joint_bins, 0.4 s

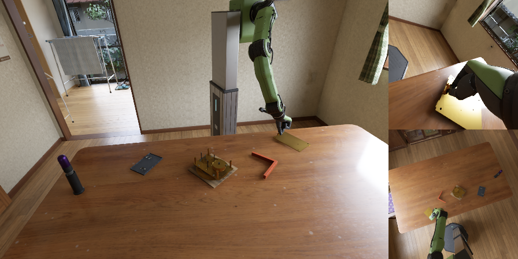R joints -58 46 69 29 28, 40 -482 790, 3 -10 -99, 96 30 0, 0, tips 16 42 124, 17 51 124, 7 45 63, -10 43 56. Torso joints 856. Base. Camera -722 -1304 1440, 23 83 -51, 95 -31 -6

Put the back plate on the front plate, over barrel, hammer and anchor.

127 127 136 119 138 0 128 128 128 128 128 128 128 128 128 128 128 128 128 128 128 128
